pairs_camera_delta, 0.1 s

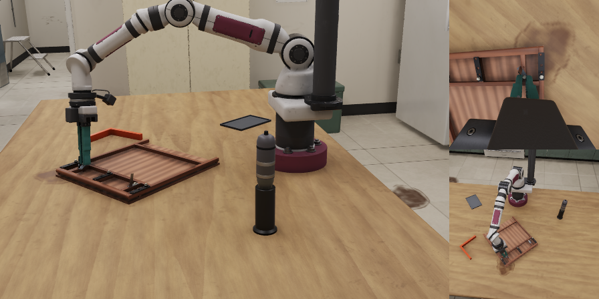R -356 26 1356, 1 99 12, -65 -9 75, 7. Camera 1254, -2 -95 -33

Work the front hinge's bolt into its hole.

position x=-1 y=+1 z=-1 rotation rx=-0.4 ry=-0.4 rz=+0.1 grip=+1
